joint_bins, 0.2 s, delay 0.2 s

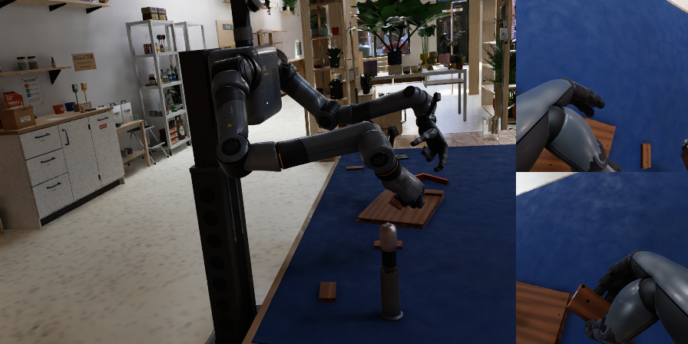R joints 7 47 -6 99 75 -70 49, 545 -287 157, -19 78 -59, 84 -18 -51, 32, tips 18 22 124, 26 71 125, 6 71 124, -14 43 56. L joints 37 12 -18 76 60 -81 68, 620 -11 195, -41 -84 -37, -68 1 74, 93, tips 16 8 123, 29 -102 125, 6 -102 125, -13 -41 67. Torso joints 727. Base. Camera 549 -1536 576, -30 92 -25, 95 28 -11

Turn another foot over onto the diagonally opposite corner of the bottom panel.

122 117 136 131 140 139 108 46 128 128 128 128 128 128 128 128 128 128 128 128 133 127 127 120 147 127 147 247 128 128 128 128 128 128 128 128 128 128 128 128 129 128 128 128
